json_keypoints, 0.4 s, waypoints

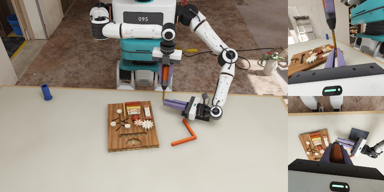R 382 122 225, 0 -1 -100, 17 99 -1, 33. L 388 137 83, -34 -94 -8, -94 34 0, 10. Base. Camera 1364 76 975, -75 -4 -66, -6 100 0
{"right": {"points": [382.5, 123.1, 345.2, 377.9, 95.6, 225.4, 386.9, 148.3, 224.9]}, "left": {"points": [428.1, 250.0, 92.5, 373.7, 142.5, 82.7, 401.8, 132.4, 82.8]}, "base": [0.0, 0.0, 0.000]}

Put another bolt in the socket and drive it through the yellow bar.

{"right": {"points": [386.2, 62.8, 341.8, 382.6, 40.3, 222.0, 389.9, 83.1, 221.6]}, "left": {"points": [418.1, 268.5, 127.1, 376.1, 167.6, 75.5, 405.1, 160.1, 75.3]}}
